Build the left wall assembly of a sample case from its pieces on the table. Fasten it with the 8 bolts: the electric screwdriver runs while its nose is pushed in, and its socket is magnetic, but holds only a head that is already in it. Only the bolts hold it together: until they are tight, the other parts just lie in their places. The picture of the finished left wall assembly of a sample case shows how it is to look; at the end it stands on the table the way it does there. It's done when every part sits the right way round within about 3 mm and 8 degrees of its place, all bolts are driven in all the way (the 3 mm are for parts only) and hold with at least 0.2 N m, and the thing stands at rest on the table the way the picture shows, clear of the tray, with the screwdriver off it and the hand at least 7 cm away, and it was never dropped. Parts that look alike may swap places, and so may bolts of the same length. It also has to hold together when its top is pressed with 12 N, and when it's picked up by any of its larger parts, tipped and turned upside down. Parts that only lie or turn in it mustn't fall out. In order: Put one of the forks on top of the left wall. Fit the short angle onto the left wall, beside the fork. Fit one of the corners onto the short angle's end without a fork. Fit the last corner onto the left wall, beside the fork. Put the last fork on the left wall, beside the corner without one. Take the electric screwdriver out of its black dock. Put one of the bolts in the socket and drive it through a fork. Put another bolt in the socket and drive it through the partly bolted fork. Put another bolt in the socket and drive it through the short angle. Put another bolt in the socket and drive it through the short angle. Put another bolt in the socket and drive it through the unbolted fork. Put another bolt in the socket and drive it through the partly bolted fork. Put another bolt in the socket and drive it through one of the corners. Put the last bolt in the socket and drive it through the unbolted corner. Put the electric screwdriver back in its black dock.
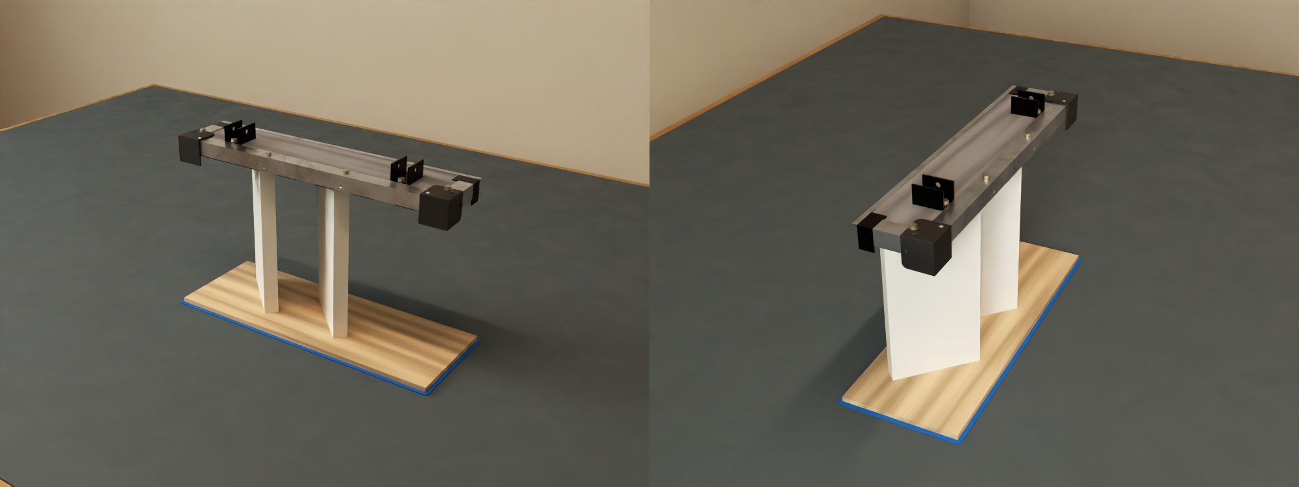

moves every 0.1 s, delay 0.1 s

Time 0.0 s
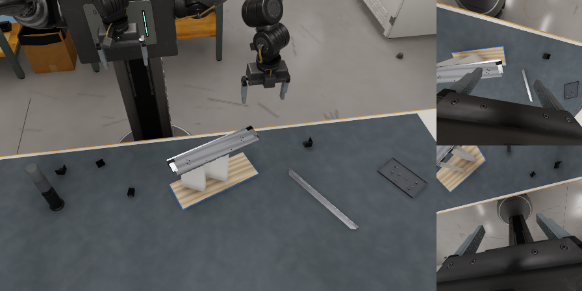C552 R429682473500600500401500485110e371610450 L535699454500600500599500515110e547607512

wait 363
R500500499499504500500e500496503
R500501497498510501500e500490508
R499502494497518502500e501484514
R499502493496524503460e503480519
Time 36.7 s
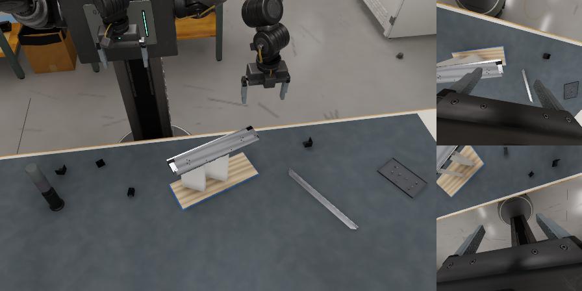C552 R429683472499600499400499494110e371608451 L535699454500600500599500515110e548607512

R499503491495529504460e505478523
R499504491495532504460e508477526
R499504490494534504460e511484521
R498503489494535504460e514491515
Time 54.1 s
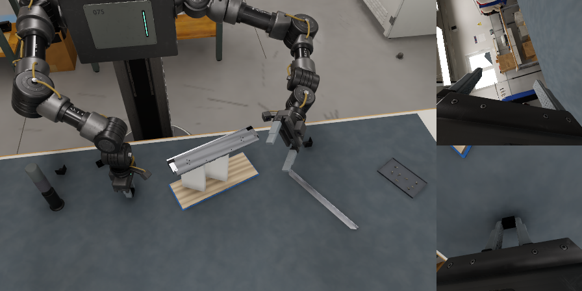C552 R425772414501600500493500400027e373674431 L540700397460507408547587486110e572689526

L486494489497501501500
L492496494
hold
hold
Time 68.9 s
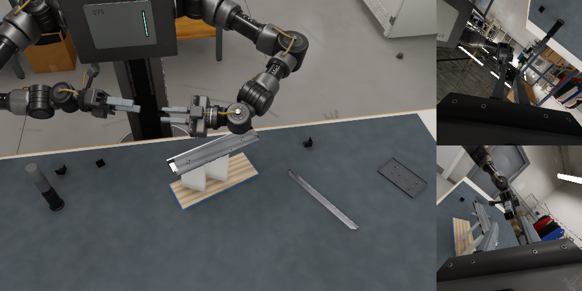C552 R439688435598497481488413452048e310691442 L460690428401508508495537407018e556678486

R478501505502509503500 L503512502473493482500
R488501502 L503514500472500478500
L503513499474506476500
L503514498476511475500
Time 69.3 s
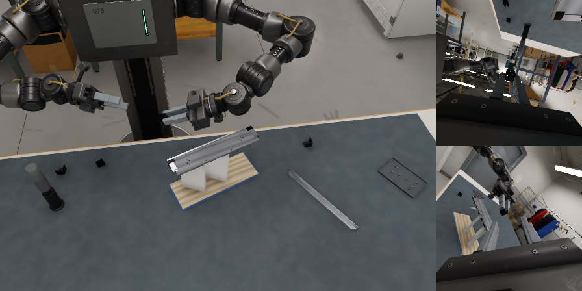C552 R432688437596500472486413452048e301690447 L461695428406533493508500400018e561669491

L504514497477513474500e486459485
L505514496478515473500
L507513495480516473500
L509514493483518473500
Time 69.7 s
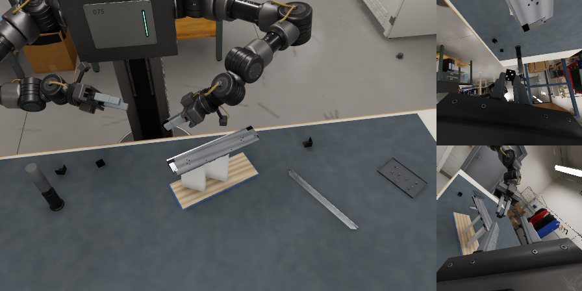C552 R432689437596500472486413452048e301690447 L463701427422563494483469406018e556653486

L511515490486519472500
L513516487489520471500
L514517485491520471500e451461474
L515517484493521471500
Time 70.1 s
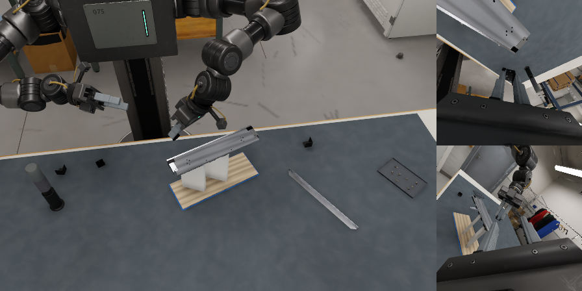C552 R432688437596500472486413452048e301690447 L468707423451587498446467423018e543638477

L515515483495520472500
L514513485497518474500
L512513487498515478500
L510516490498512484500
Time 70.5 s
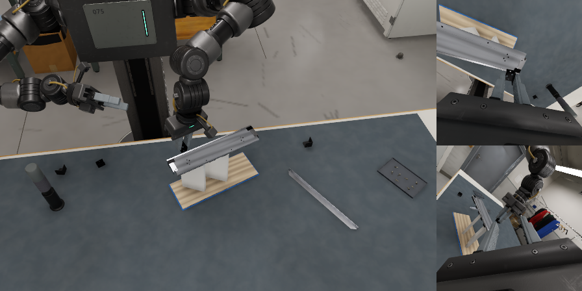C552 R432689437596500472486413452048e301690447 L474713416486599501419489443018e521626467

L507519492498509489500
L503521496499504494500
L501520498
L499512500500500500500
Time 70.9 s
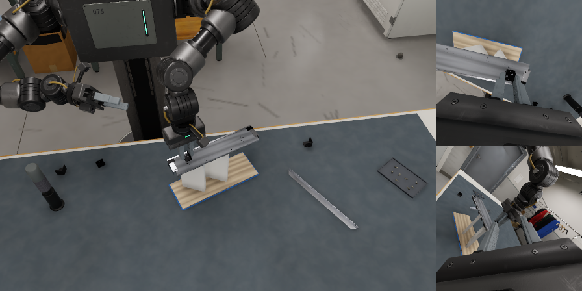C552 R432689437596500472486413452048e301690447 L476721414500600500412500452018e510626462

hold
hold
hold
hold
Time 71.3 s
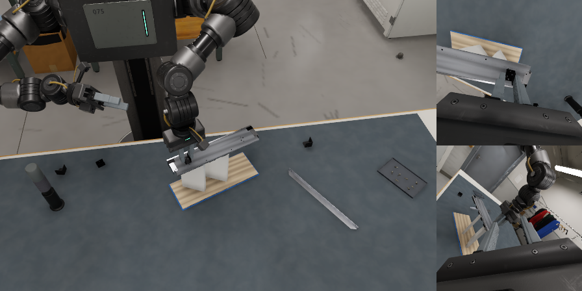C552 R432688437596500472486413452048e301690447 L476723414500600500412500452018e510628461

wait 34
L501500500
L502503501
L503505502
L503507502
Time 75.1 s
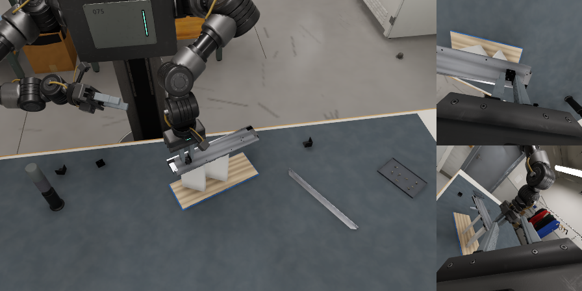C552 R432688437596500472486413452048e301690447 L477724414500600500412500452018e511629461

L501507501
L500507500
L499506500
L500505500
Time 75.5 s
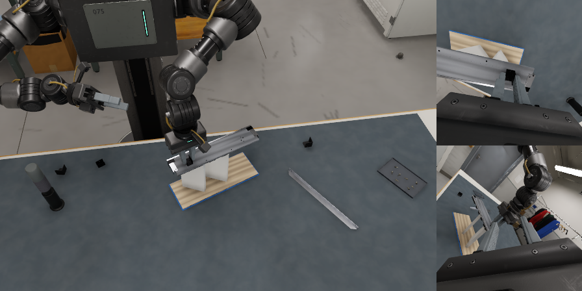C552 R432688437596500472486413452048e301690447 L477726414500600500412500452018e512630461

hold
L500503498
L501502497
L501503498
L502503499
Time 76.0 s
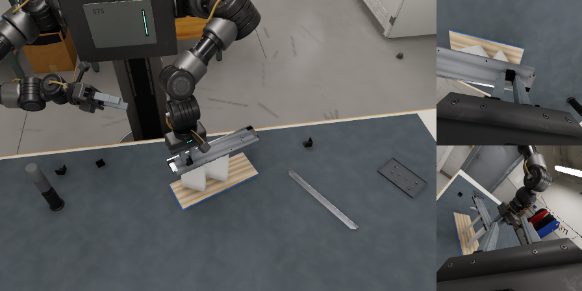C552 R432688437596500472486413452048e301690447 L477726414500600500412500452018e511631460

L501502500
L501502501
L500503501
L498503500
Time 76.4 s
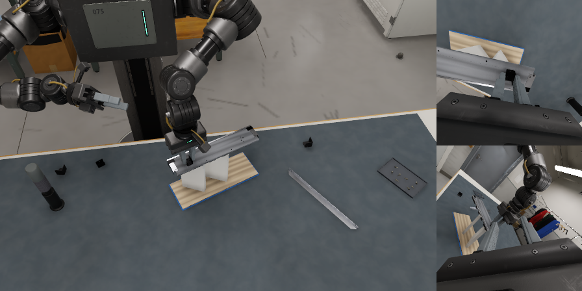C552 R431689437596500472486413452048e301690447 L477726415500600500412499452018e512631461

L498503499
L498502498
L499502498
L500502499
hold
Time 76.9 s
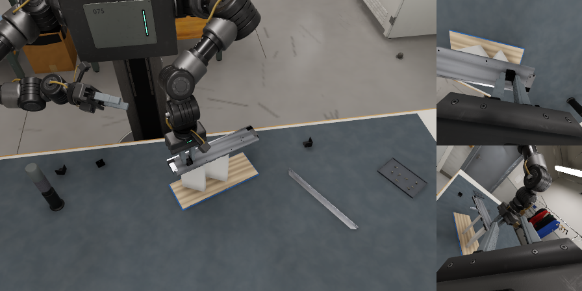C552 R432688437596500472486413452048e301690447 L477726415500600500412500452018e511631460

hold
hold
hold
Le516534493
hold
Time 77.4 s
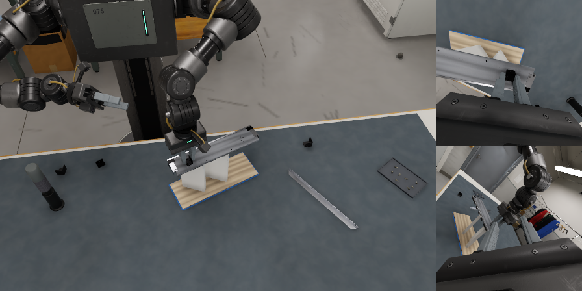C552 R432688437596500472486413452048e301690447 L477726415500600500412500452018e512631460

hold
hold
hold
hold
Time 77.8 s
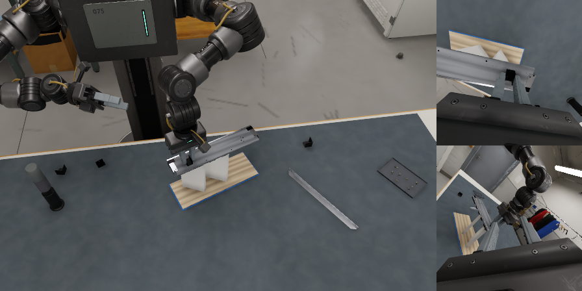C552 R432688437596500472486413452048e301690447 L477726415500600500412500452018e516639459

hold
hold
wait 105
L500502499500500500514
hold
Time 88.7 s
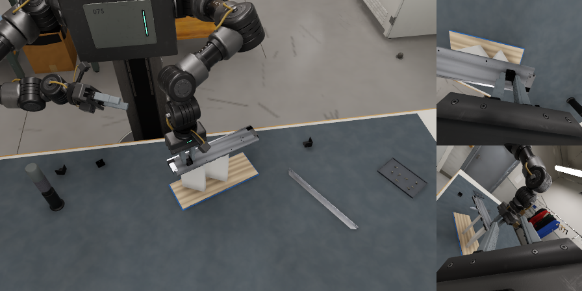C552 R432688437596500472486413452048e301690447 L477726414500600500412500452018e516639459

hold
hold
L500500500
hold
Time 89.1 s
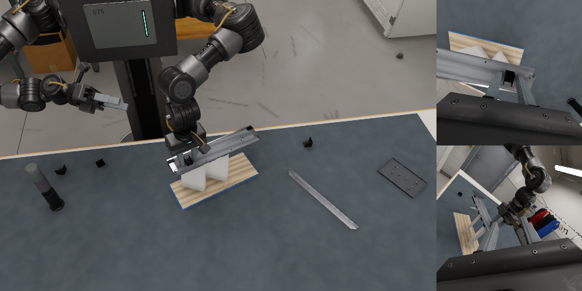C552 R432689436596500472486413452048e301690447 L477727414500600500412500452032e516639459

L500496501
L500488500e497485504
L500480501500500500518
L500475503
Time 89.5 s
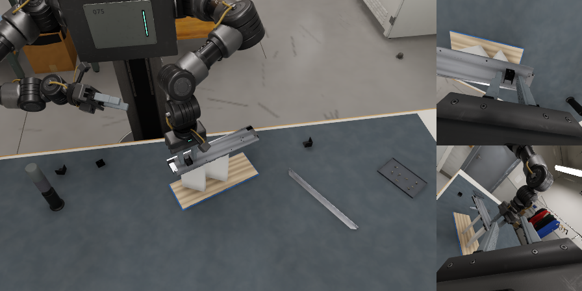C552 R432689436596500472486413452048e301690447 L477724414500600500412500452032e515637459

L498476505e498483507
L497478505
L497484504
hold
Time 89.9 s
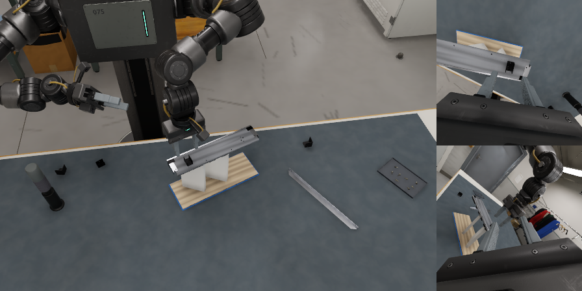C552 R432689437596500472486413452048e301690447 L476715416500600500412500452050e514630462

L500498501
hold
hold
hold
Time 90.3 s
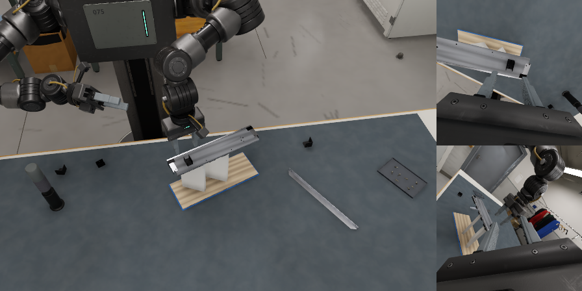C552 R432688437596500472486413452048e301690447 L476713416500600500412500452050e514628463

B500500499
R498500500500501500500 L498500499 B500500495
R495500500e497496501 L494500497500501500500 B500500488
R491500499500502500500 L489500495500502500500 B500500481
R487500498500503500500 L485499495500503500500 B500500474
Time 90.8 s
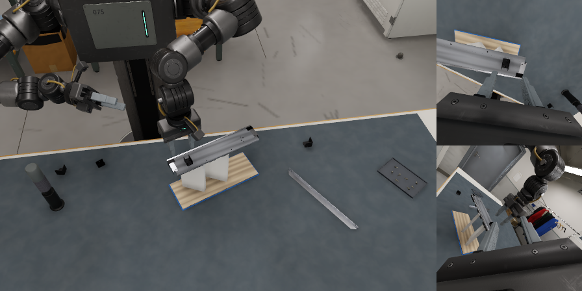C552 R428689436595500469484413453048e299690449 L472714414500600500411500455050e512629461

R486500499500503500500 L483499495500503500500 B500500467
R487500500500503500500 L483500495500503500500 B500500461
R488500500500503500500 L484500495500503500500 B500500456
R488500500500503500500 L486500496500503500500 B500500450
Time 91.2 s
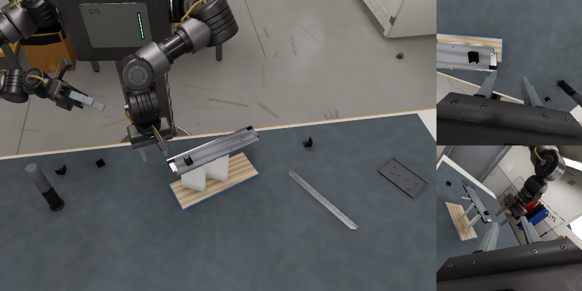C552 R411689435590500455478413455048e286689463 L451713407500600500405500468050e497629451

R488499501500503500500 L486500497500503500500 B500500443
R488499503500503500500 L485500499500503500500 B500500438
R488500503500503500500 L485499499499503500500 B500500434
R490500503500503499500 L487499500499503500500 B500500429
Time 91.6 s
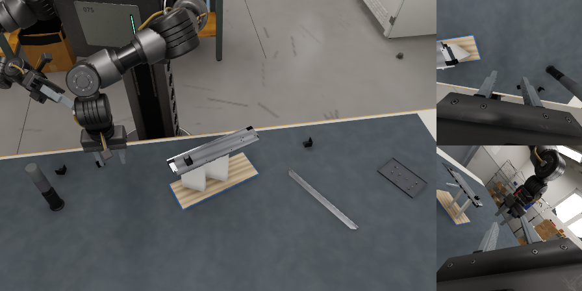C552 R387689439578500437469413461048e271689489 L420714403500600501401500489050e474629438

R492500503 L489500501500502500500 B500500426
R494500503500502500500 L490500501500502500500 B500500422
R494500502e506539519 L491500501 B500500420
R494500502500502500500 L492500502500501500500 B500500417
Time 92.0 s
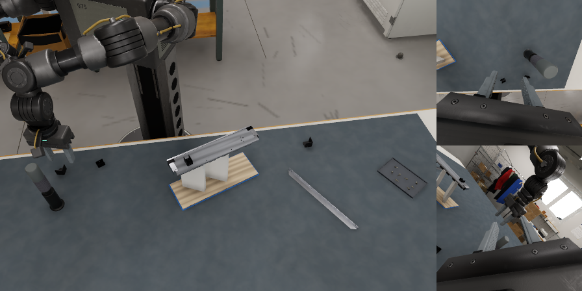C552 R360689449560500420460413470048e260690526 L383713406500600500401500515050e443630429

R492501502 L494500503500501500500 B500500416
R495500502 L495499503 B500500415
R498500501 L497499502500501500500 B500500414
R499501500e502504504 L498500501 B500500412
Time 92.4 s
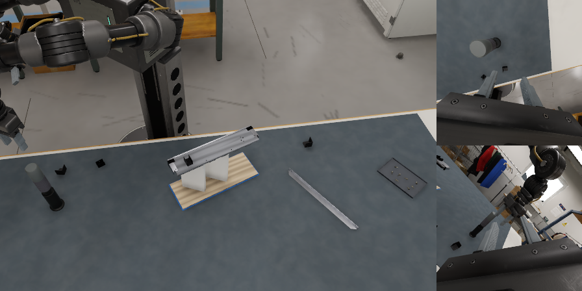C552 R334689467537500407453414482048e261699569 L345713420500600500408500540050e410630427

R499500501 B500500415
L500500500 B500500415
R502499500 L502499499 B500500418
R503499498 L504499497 B500500419
